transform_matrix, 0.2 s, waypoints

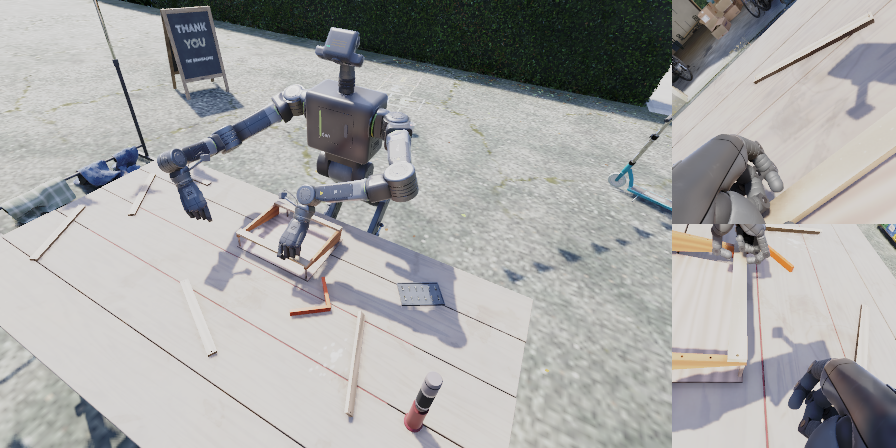R 560 -251 127, -29 -2 -96, 48 86 -16, 28, tips 17 17 107, 16 76 108, 6 44 74, -10 40 66, -21 39 60. L 523 87 73, 0 3 -100, -100 2 0, 16, tips 17 -25 106, 18 -68 108, 6 -44 74, -10 -41 66, -21 -39 60. Base. Camera 1210 611 948, -68 -35 -65, -50 87 5
right matrix: -0.831 0.477 -0.286 0.560 0.504 0.863 -0.025 -0.251 0.235 -0.165 -0.958 0.127; gripper: 0.028; thumb: 0.017 0.017 0.107; index: 0.016 0.076 0.108; middle: 0.006 0.044 0.074; ring: -0.010 0.040 0.066; little: -0.021 0.039 0.060
left matrix: -0.021 -1.000 0.004 0.523 -0.999 0.021 0.034 0.087 -0.034 -0.003 -0.999 0.073; gripper: 0.016; thumb: 0.017 -0.025 0.106; index: 0.018 -0.068 0.108; middle: 0.006 -0.044 0.074; ring: -0.010 -0.041 0.066; little: -0.021 -0.039 0.060
base: 0.000 0.000 0.000

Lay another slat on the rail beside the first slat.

right matrix: -0.831 0.477 -0.286 0.560 0.505 0.863 -0.025 -0.251 0.235 -0.165 -0.958 0.127; index: 0.017 0.076 0.108; ring: -0.010 0.041 0.066; little: -0.021 0.039 0.059
left matrix: -0.021 -1.000 0.004 0.522 -0.999 0.021 0.034 0.082 -0.034 -0.003 -0.999 0.074; middle: 0.006 -0.044 0.073; ring: -0.010 -0.041 0.065
